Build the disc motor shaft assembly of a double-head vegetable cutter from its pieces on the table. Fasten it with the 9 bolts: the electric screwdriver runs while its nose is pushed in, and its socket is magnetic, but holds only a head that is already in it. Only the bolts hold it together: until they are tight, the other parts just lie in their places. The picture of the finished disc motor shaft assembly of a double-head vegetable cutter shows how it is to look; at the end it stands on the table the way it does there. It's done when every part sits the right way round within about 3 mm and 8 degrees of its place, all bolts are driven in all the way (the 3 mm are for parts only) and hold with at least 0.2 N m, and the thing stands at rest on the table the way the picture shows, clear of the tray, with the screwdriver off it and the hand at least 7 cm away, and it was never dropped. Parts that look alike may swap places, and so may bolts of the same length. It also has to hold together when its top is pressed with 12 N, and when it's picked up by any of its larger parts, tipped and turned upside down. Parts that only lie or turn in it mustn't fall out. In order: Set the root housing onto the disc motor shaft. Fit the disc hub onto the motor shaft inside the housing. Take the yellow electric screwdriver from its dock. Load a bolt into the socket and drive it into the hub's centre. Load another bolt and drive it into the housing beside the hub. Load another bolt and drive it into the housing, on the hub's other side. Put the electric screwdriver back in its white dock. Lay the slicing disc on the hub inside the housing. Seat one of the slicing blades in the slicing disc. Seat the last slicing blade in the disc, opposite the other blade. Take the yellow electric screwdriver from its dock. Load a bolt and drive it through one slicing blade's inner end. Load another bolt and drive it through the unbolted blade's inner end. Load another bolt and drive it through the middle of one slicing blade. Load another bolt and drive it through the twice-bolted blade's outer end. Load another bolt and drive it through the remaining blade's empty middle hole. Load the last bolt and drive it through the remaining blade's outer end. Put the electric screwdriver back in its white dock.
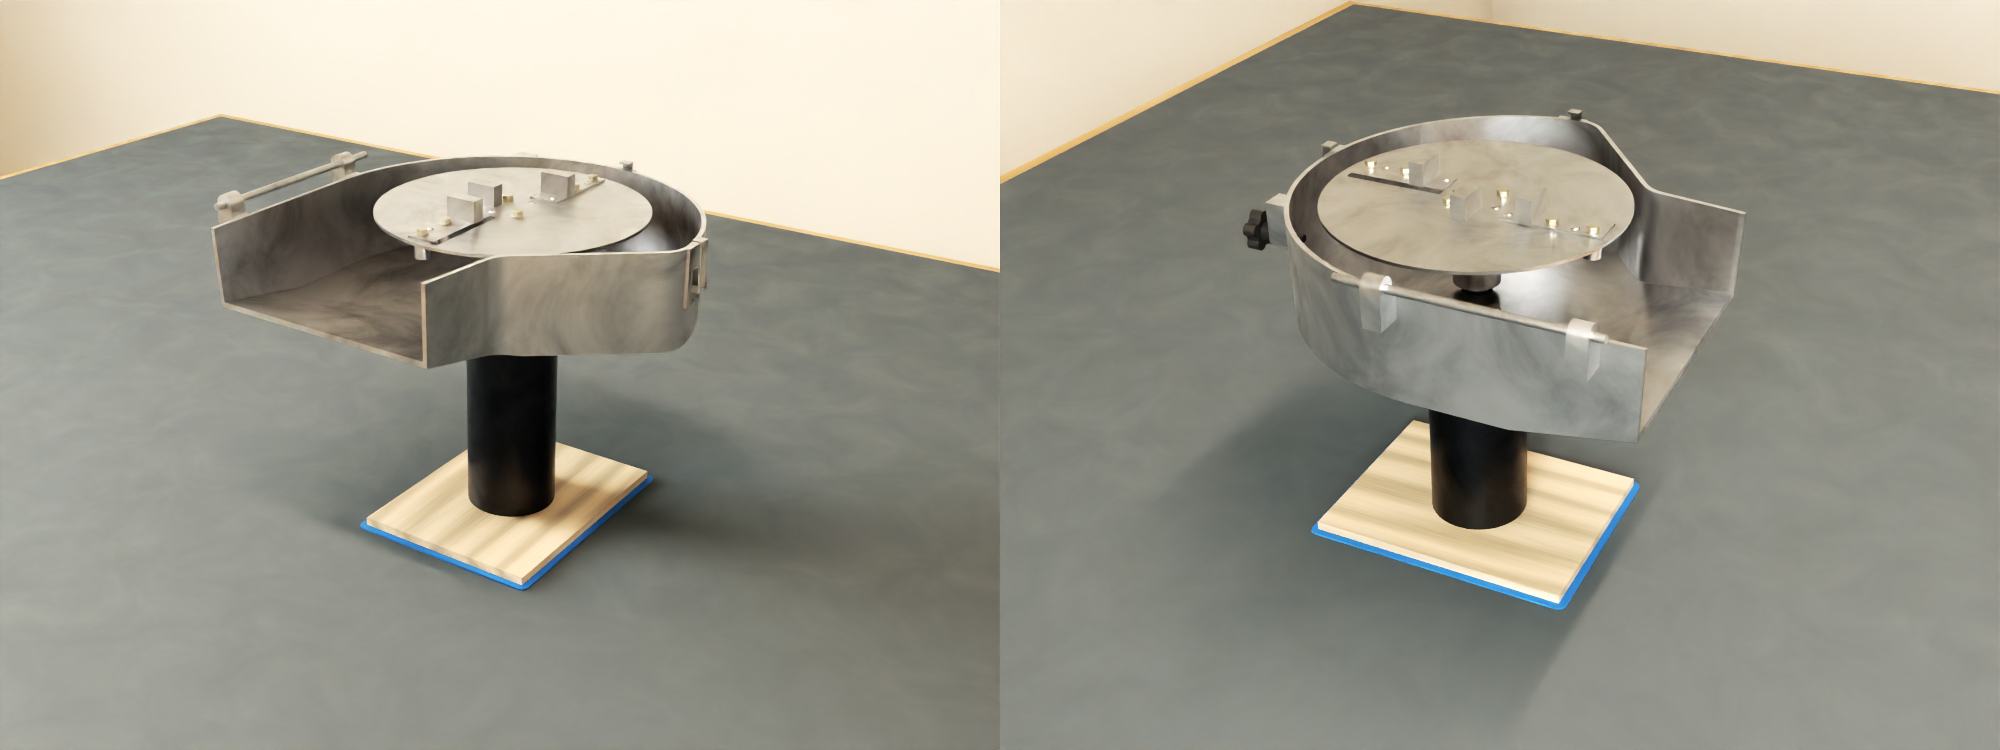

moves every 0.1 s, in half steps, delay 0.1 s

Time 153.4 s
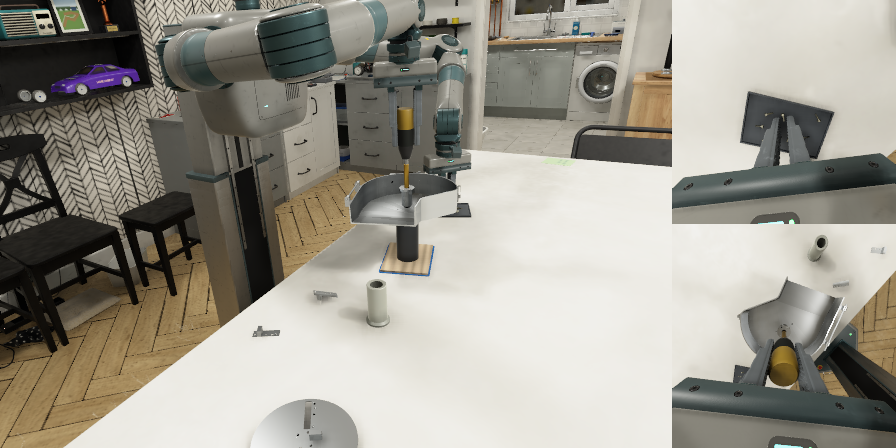C524 R537567498501600501401501511036e487506430 L577638565500600500402501480012e588533640

R499500496
R500500500
hold
R498502504
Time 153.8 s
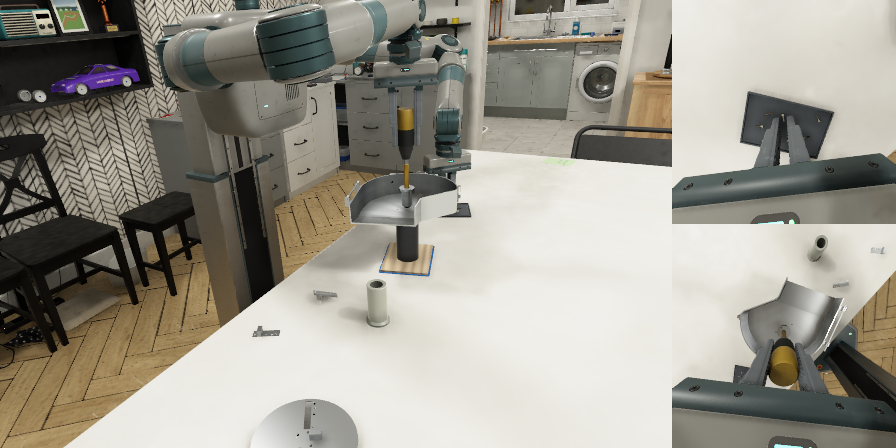C524 R537567498500600501401500511036e486506430 L577638565501600500402501480012e588533640

R497502502
R497504500
hold
hold
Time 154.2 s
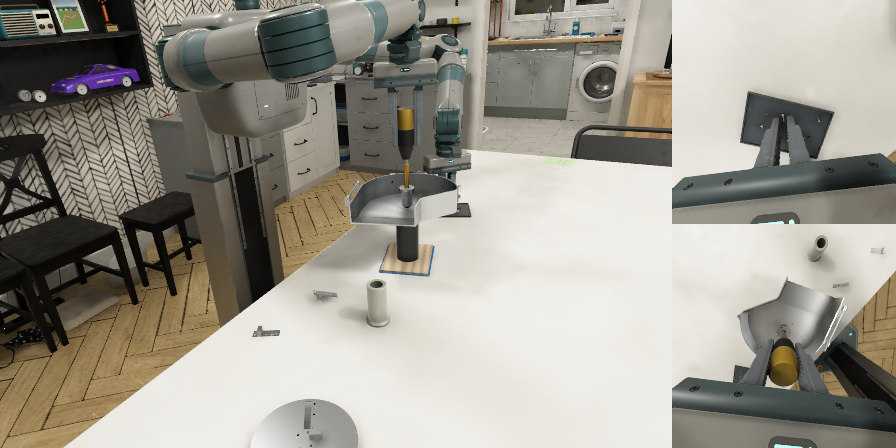C524 R537567498501600501401501511036e487506430 L577639565501600500402501480012e588533640

hold
R497502500
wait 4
L497500500500500500488
R497498500
R497494500
R496494498
hold
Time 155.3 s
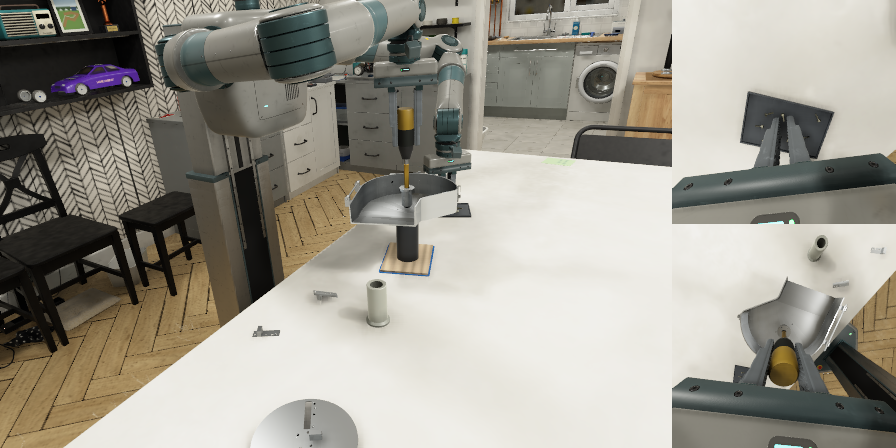C524 R537567498501600501401500511036e487506430 L577638565500600500402500480008e588533640

R498496497
R500496500
R500496503 L497490500
R498496504 L496478501498502501500
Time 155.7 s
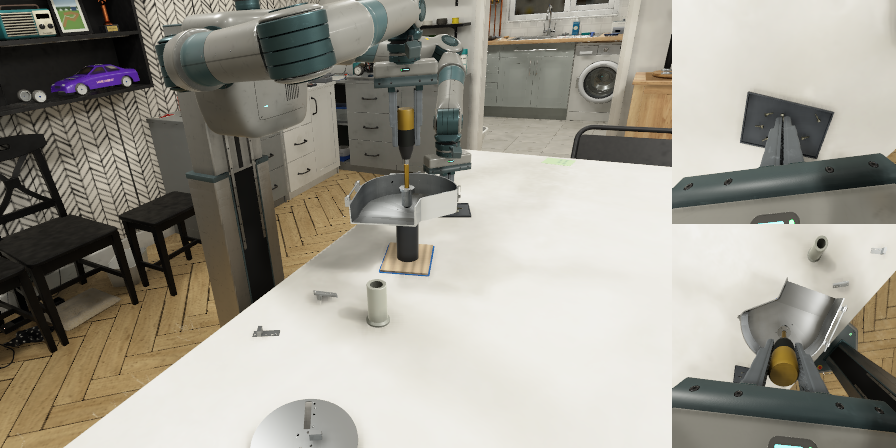C524 R537567498501600501401501511036e487506430 L577639565500600500402500480002e588533640

R495496504 L493460498494506505500
R493496500 L491448494486512511500
R493496498 L487444490476522521500
L482444486466530528500e480472566
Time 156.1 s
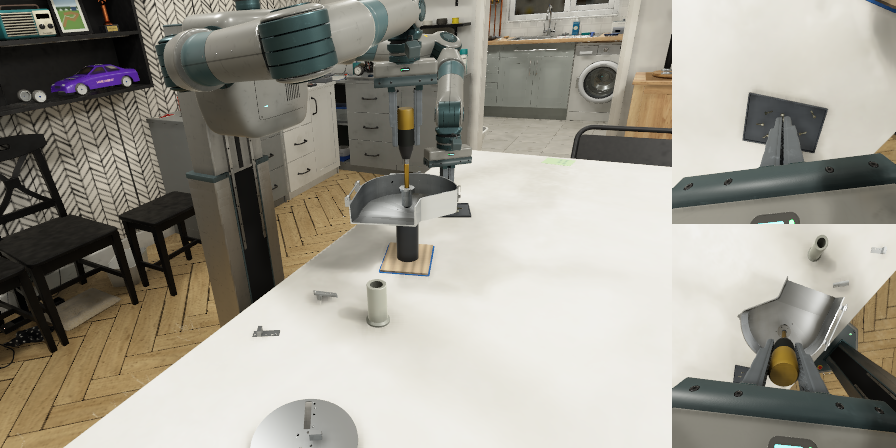C524 R537567498501600501401501511036e487506430 L576633564497600496401496484002e588530643

R498498497 L479444483459534532500
R502498499 L480442480453536531500
R500498500 L477444480450534530500
R498498504 L477442480448534527500
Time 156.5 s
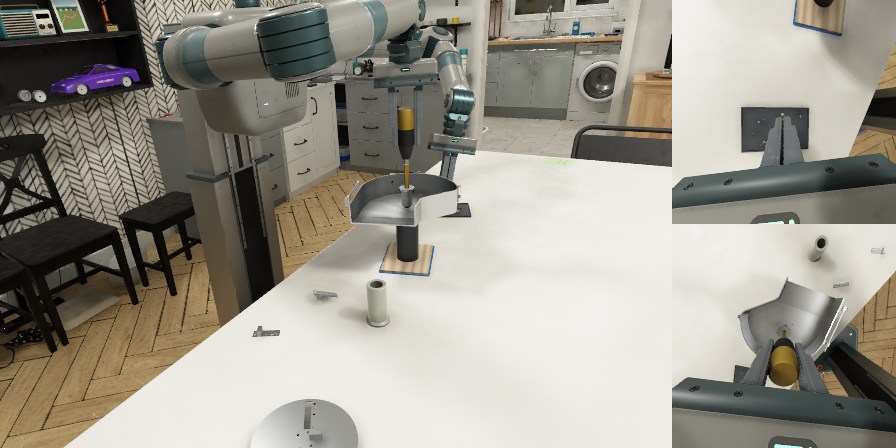C524 R538567498501600501401501511036e487506430 L573624562477595477403478506002e584526654

R494496502 L476440478447534526500
R493498500 L476438478445532524500
L474436479443530521500
R498498497 L475436481442528519500
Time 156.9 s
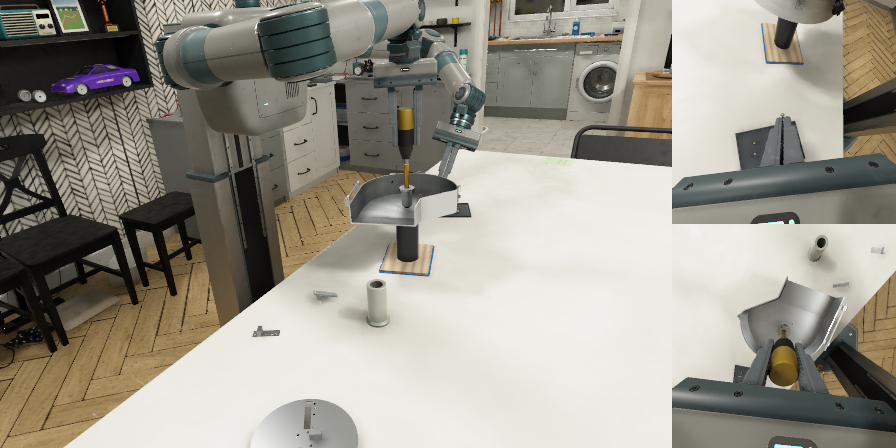C524 R537567498501600501401501511036e487506430 L570615559458580457410470531002e579528663

L475436481439526519500
R499500498 L477436480438524517500
R497502500 L477436480437522516500
L477436480435520514500
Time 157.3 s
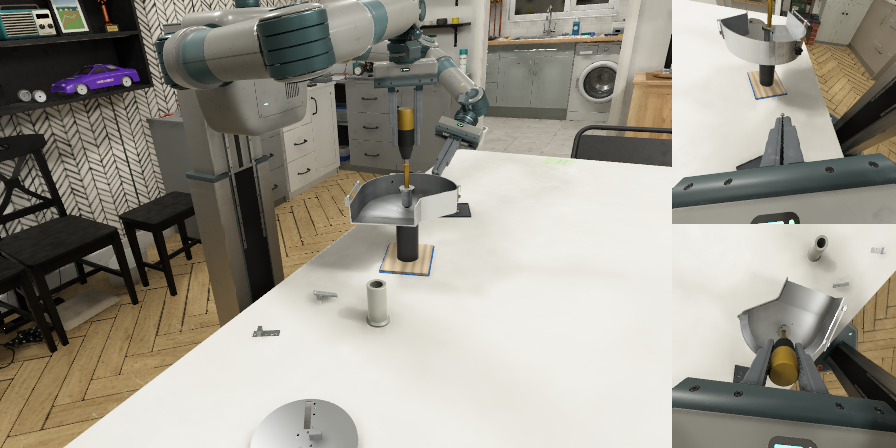C524 R537567498501600501401500511036e487506430 L566605556443558441419475553002e575533669

L477434483435516514500
L477434483435514514500
L481442485443510511500e497538492
L484454489454508510500
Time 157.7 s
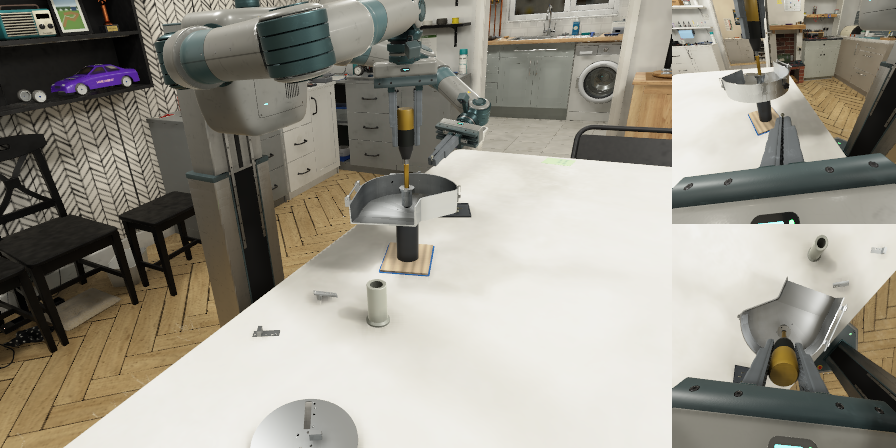C524 R537567498501600501401501511036e487506430 L563594553434530431426491567002e573539670

L490470493471504505500
hold
hold
hold
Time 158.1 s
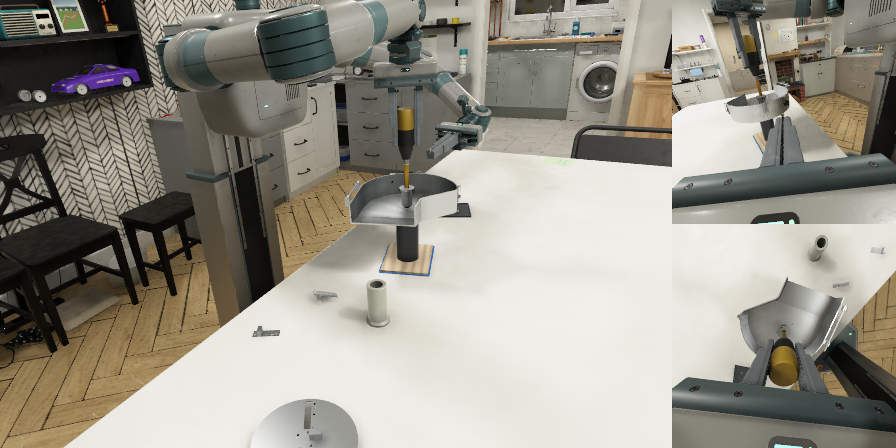C524 R537567498501600501401501511036e487507430 L562590552432516429428500569002e573543669

hold
L497498500
hold
R496498498
R496496498
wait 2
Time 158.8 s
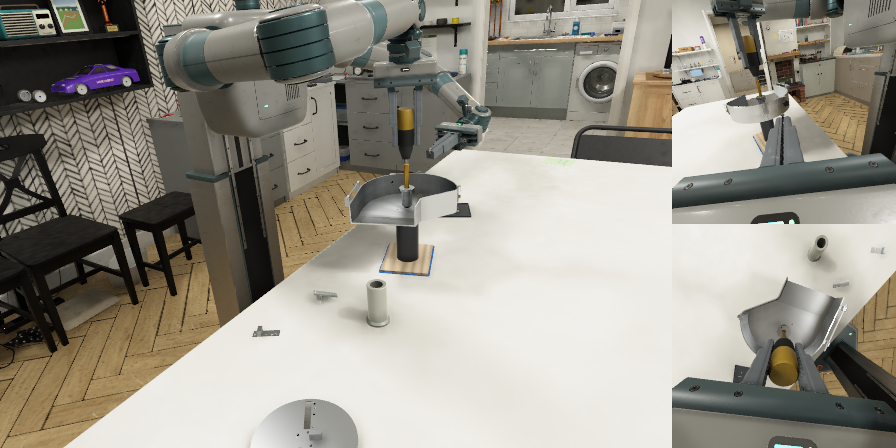C524 R537567498501600501401501511036e486507430 L562590552431516429428500569002e573543669

R499498498
R500498500
R500498503
R496496505
R494496502
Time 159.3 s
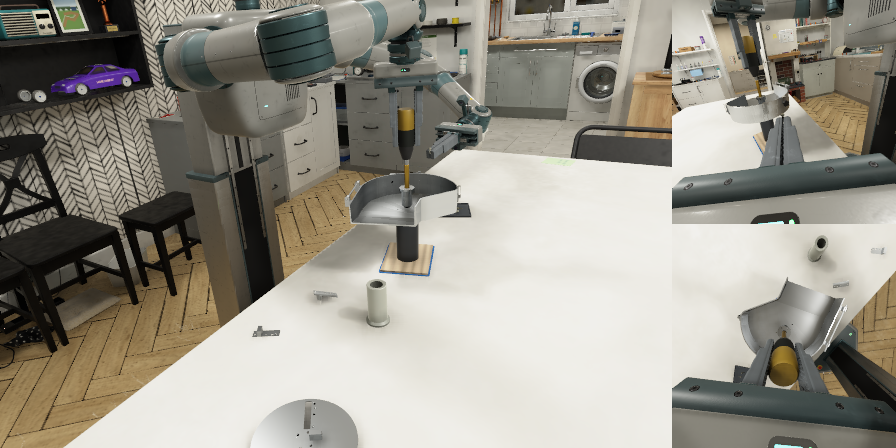C524 R538567498501600501401501511036e487507430 L562590552431516429428500569002e573543669

R493496500
R495496496
hold
R499498498501500502500
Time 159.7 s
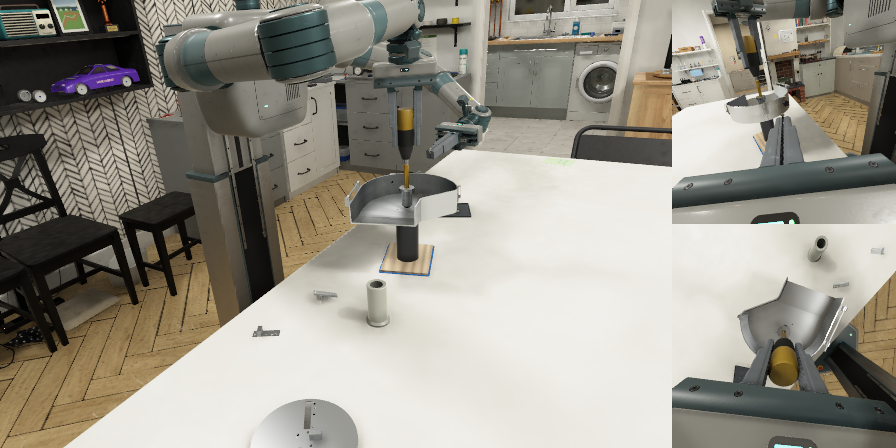C524 R537567498501600500401501511036e487506430 L562590552431516429428500569002e573543669

R501498502
hold
R498496504
R494496502
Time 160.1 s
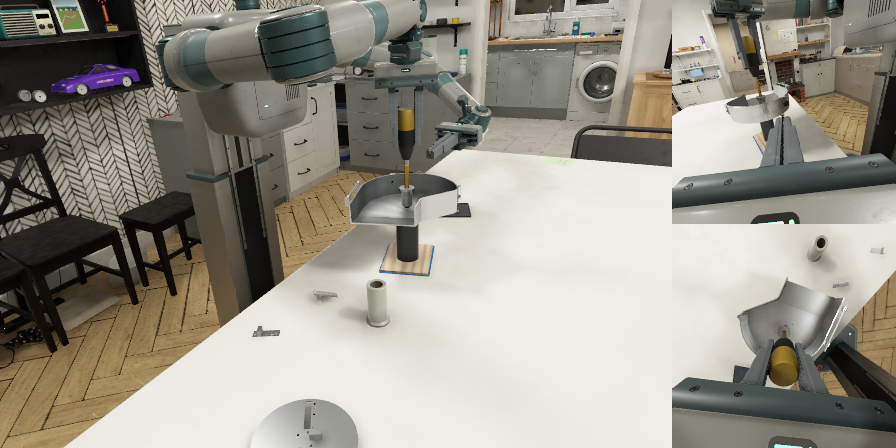C524 R538567498500600501401500511036e487507430 L562590552431516429428500569002e573543669

R493496500
R493496498
R495496496
R499496498
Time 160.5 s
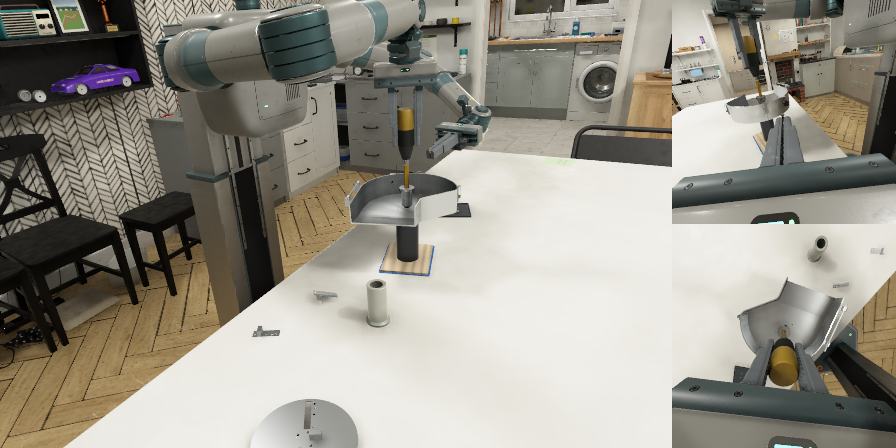C524 R537567498501600500401500511036e487506430 L562590552431516429428500569002e573543669

R500496500
hold
R497498502
hold
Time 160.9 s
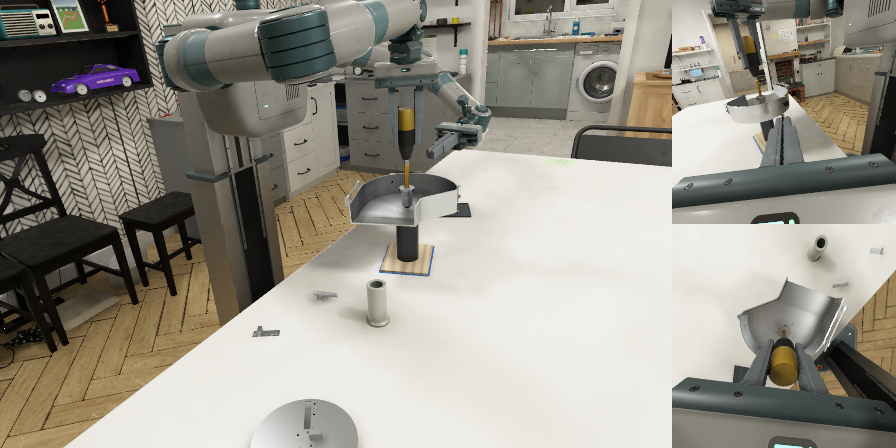C524 R538567498500600501401500511036e487507430 L562590552431516429428500569002e573543669

R496500501
R496500501
hold
hold
hold
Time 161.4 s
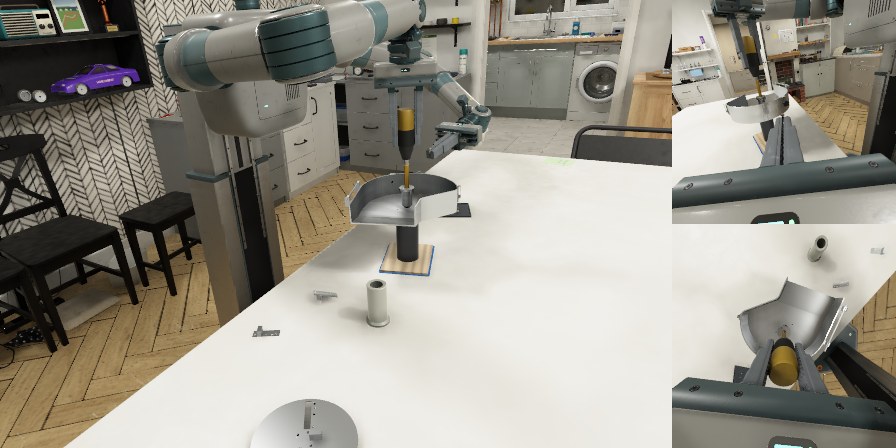C524 R537567498500600501401500511036e487507430 L562590552431516429428500569002e573543669

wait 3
R496498501
R494496499
R493496498
R495496496
R499496498
R500496500
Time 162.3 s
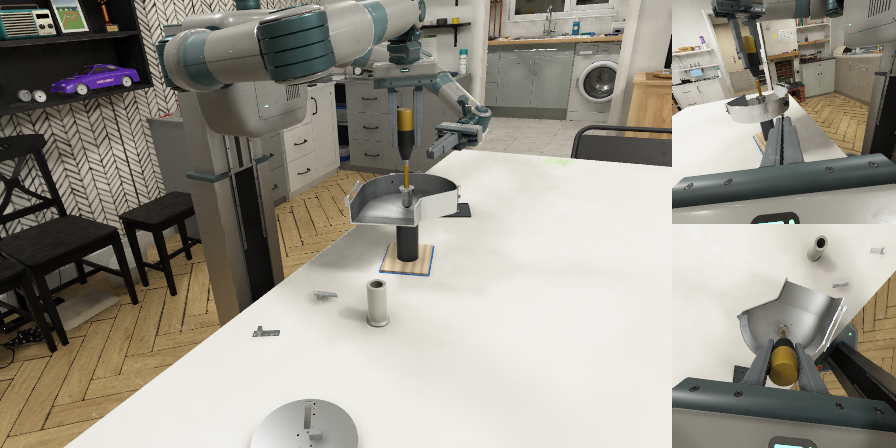C524 R537567498500600501401500511036e486507430 L562590552431516429428500569002e573543669

R501498504
R499498506
R495498504
R493498500
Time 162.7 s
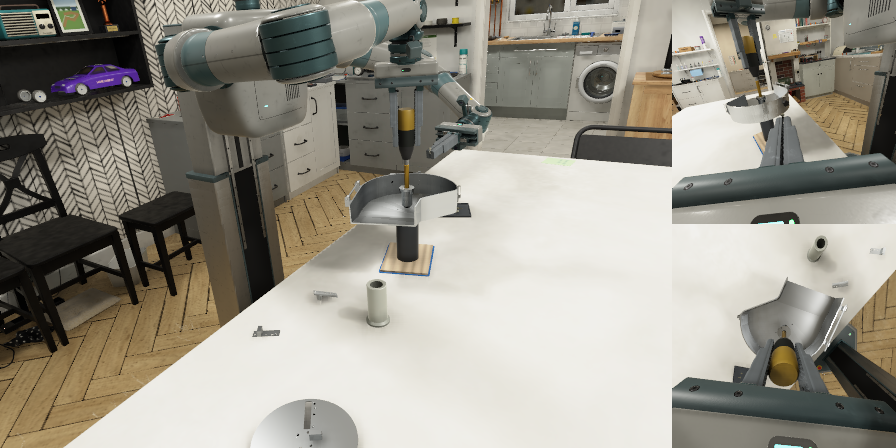C524 R538567498500600500401500511036e487507430 L562590552431516429428500569002e573543669

R493498498
R495498496
R498498497
R500498500
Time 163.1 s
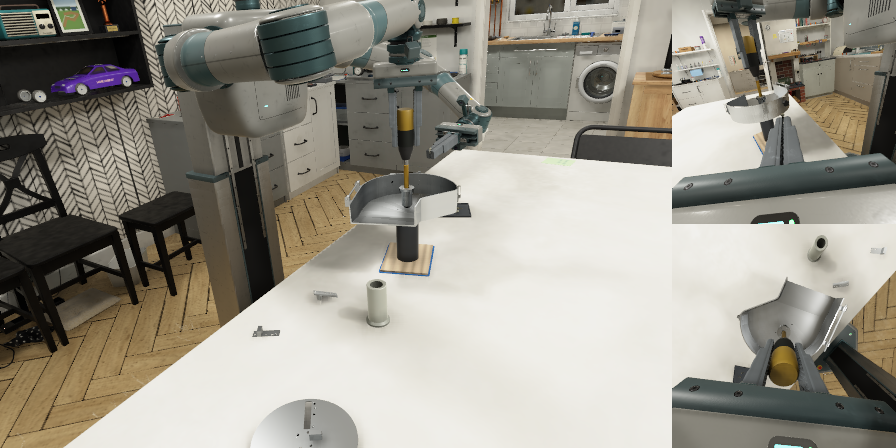C524 R537567498501600501401500511036e487507430 L562590552431516429428500569002e573543669

R500498503
R498498504
R495498504
R493498500
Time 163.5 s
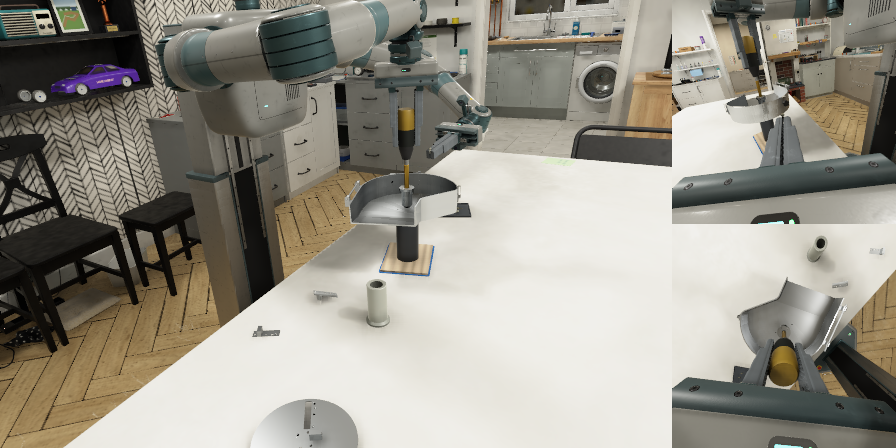C524 R538567498500600500401500511036e487507430 L562590552431516429428500569002e573543669

R493498498
R495498496e495498496
R498498497
R500498500
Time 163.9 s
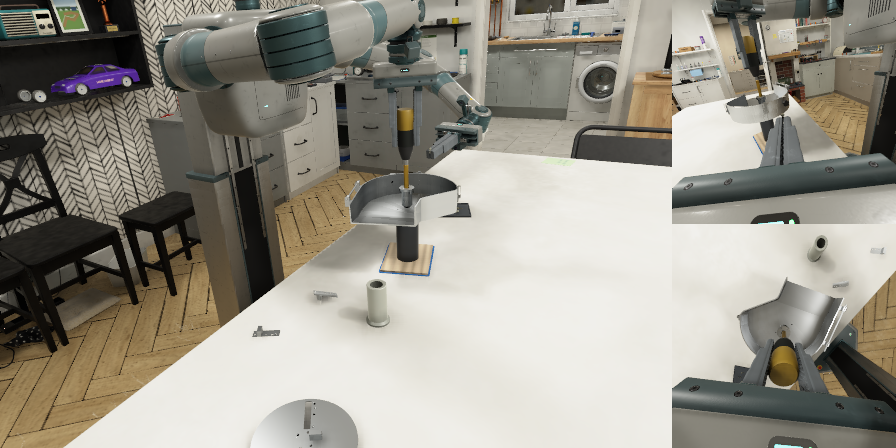C524 R537567498501600501401500511036e486507430 L562590552431516429428500569002e573543669

R501498502
R500498503
R495498504
R494498502
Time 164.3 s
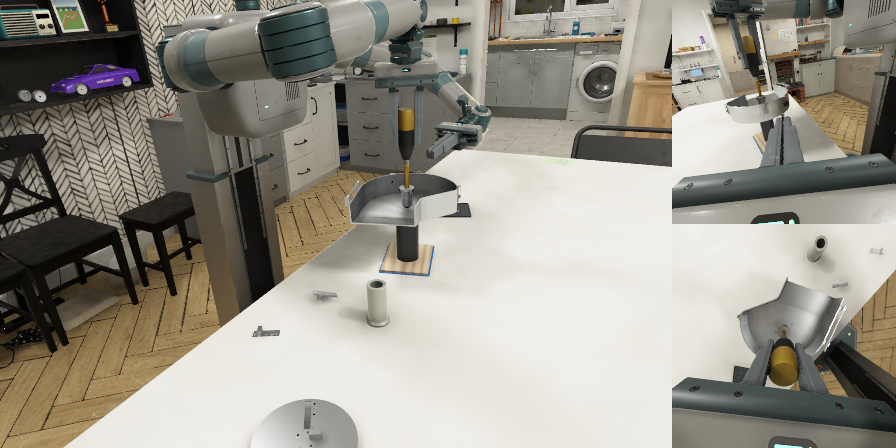C524 R538567498500600501401500511036e487506430 L562590552431516429428500569002e573543669

R494498499
R496500498
R496502498
hold
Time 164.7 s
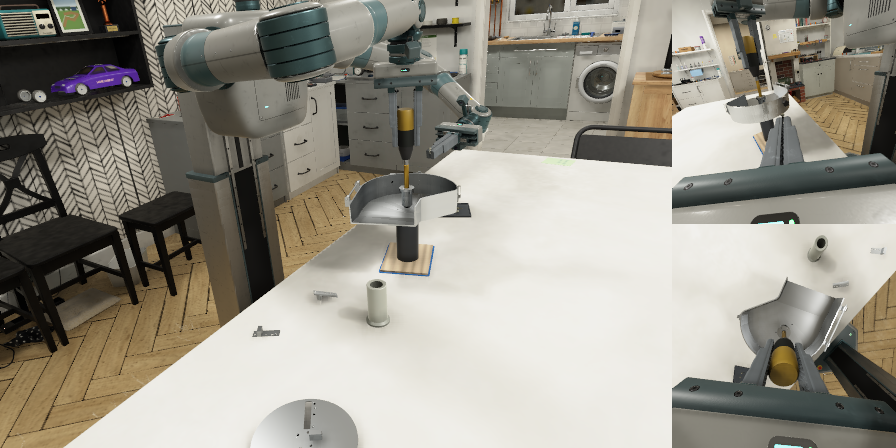C524 R537567498501600501401500511036e487506430 L562590552431516429428500569002e573543669

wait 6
R496498501
R497494500
R498478501
R498462501
R497452492
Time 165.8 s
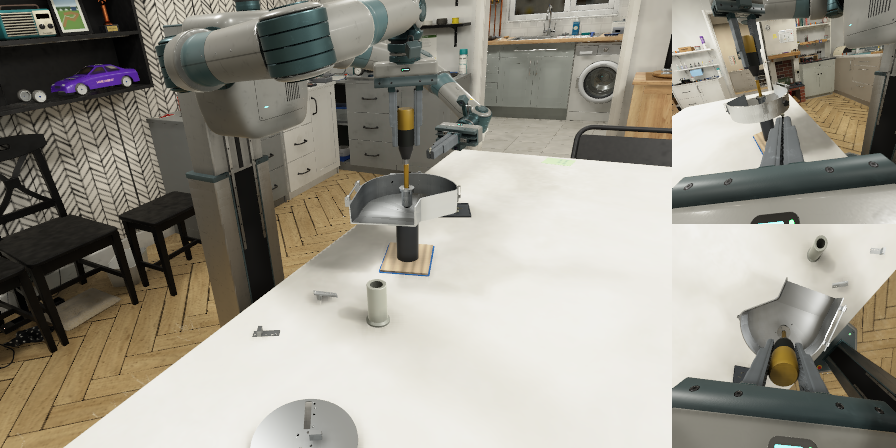C524 R537566498500600501401500511036e487506430 L562590552431516429428500569002e573543669

R494456482
R494468479
R495482484
hold
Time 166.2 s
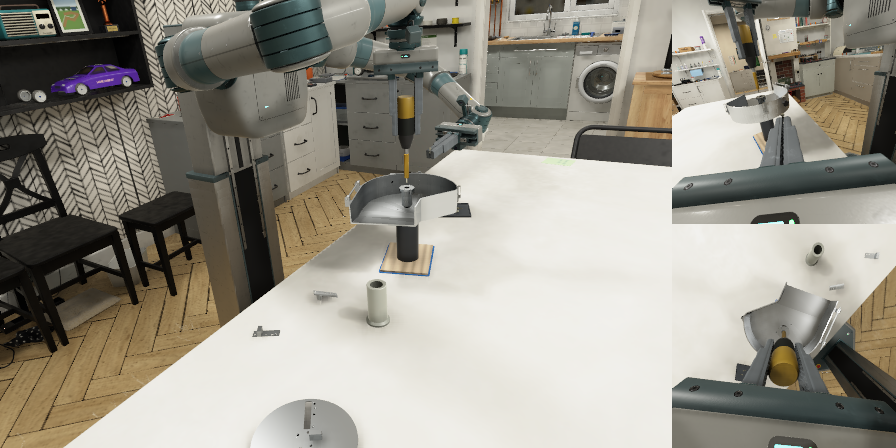C524 R537560496500600501401500511036e485502429 L562590552431516429428500569002e573543669

hold
R497496500
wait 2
R496498501
R498510507
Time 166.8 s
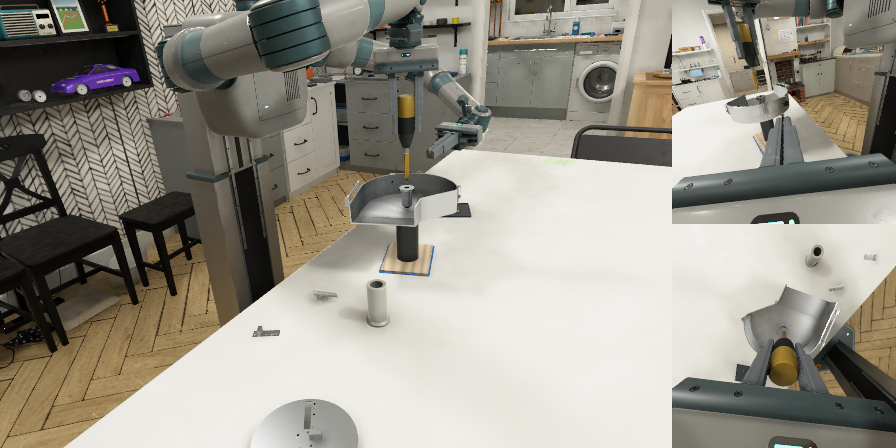C524 R537560495500600501401500511036e485502429 L562590552431516429428500569002e573543669

R501526514
R501534517
R501532514
R499522508
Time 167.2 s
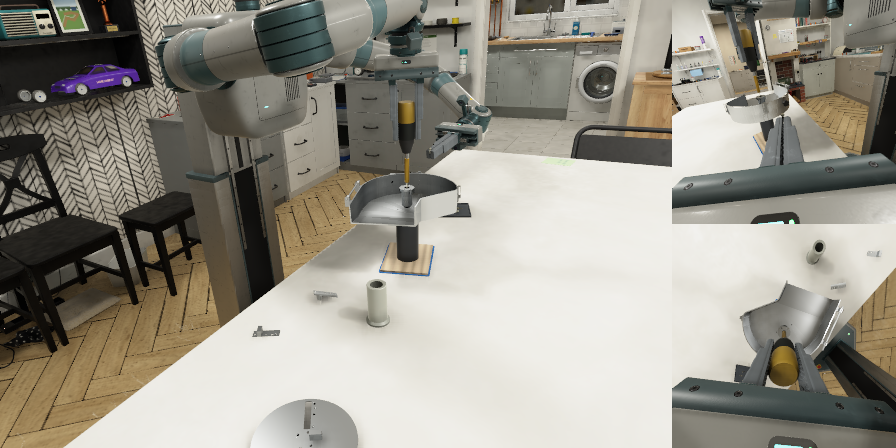C524 R538563497500600501401500511036e486504430 L562590552431516429428500569002e573543669

R500514503
hold
R497500502
R494498502
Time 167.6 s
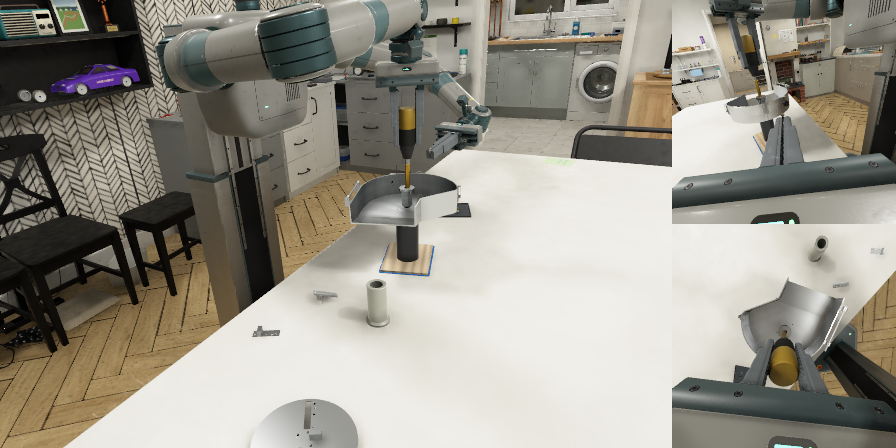C524 R538567498500600501401500511036e487506430 L562590552431516429428500569002e573543669

R491498502
R493500498
hold
R498500497
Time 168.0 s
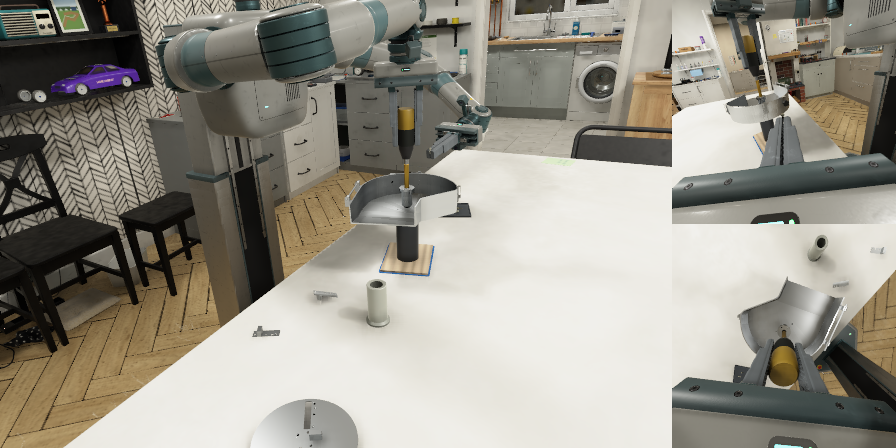C524 R537567498500600501401500511036e487506430 L562590552431516429428500569002e573543669

R500500497
R500502500
R500502503
R497502502
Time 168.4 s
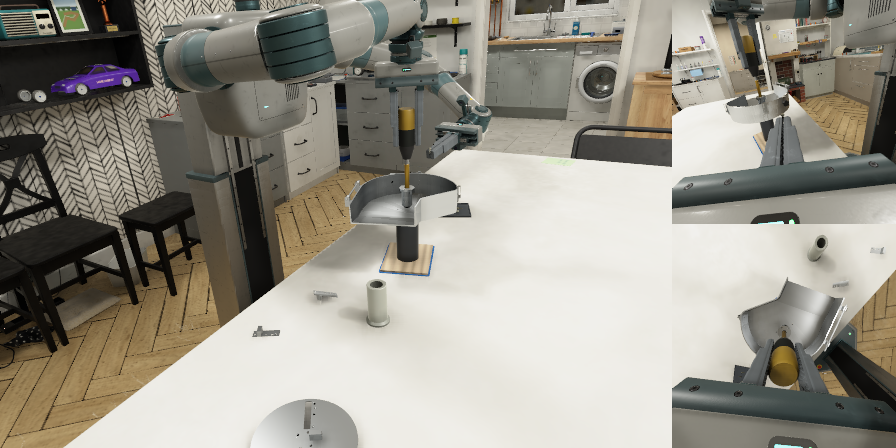C524 R538567498500600501401500511036e487506430 L562590552431516429428500569002e573543669

R496502501
hold
R496504498
hold
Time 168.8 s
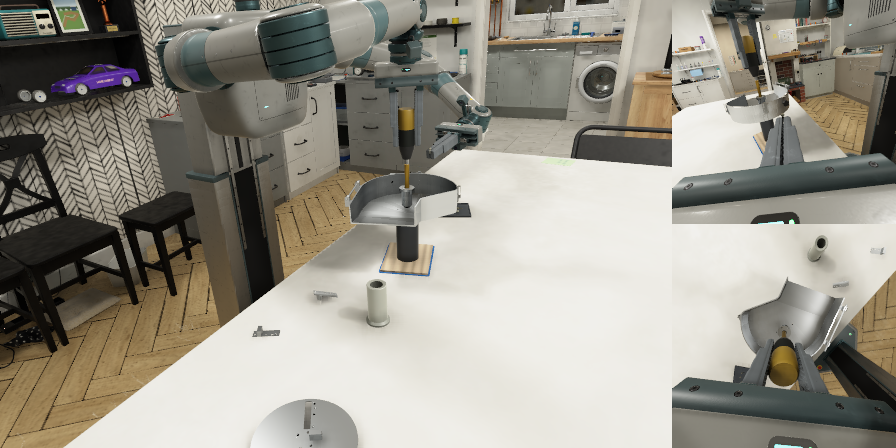C524 R538567498500600501401500511036e487506430 L562590552431516429428500569002e573543669

hold
R497502500
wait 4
R497498500
R497496500
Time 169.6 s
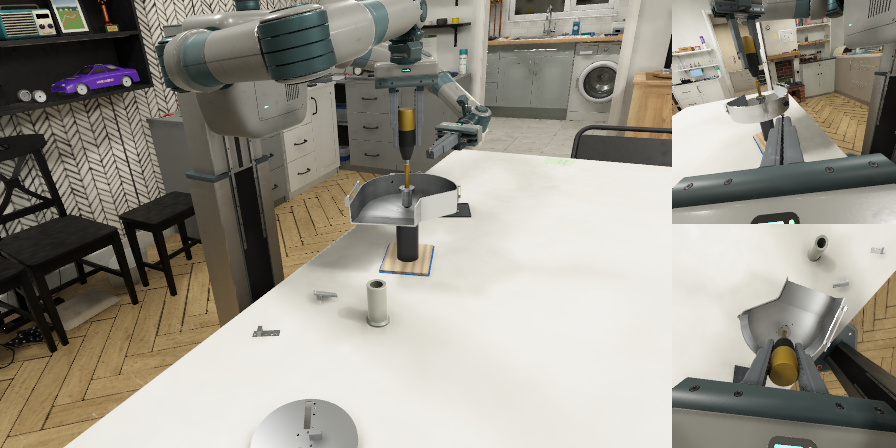C524 R538567498500600501401500511036e487507430 L562590552431516429428500569002e573543669

R494496499
hold
R496498498
R499498498
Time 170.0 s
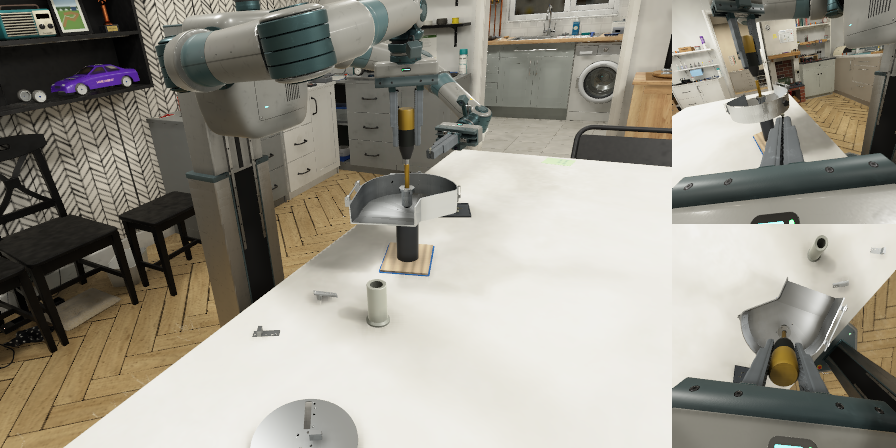C524 R538567498500600501401500511036e487506430 L562590552431516429428500569002e573543669

R500498500
R500498503
R496498505
R495498504
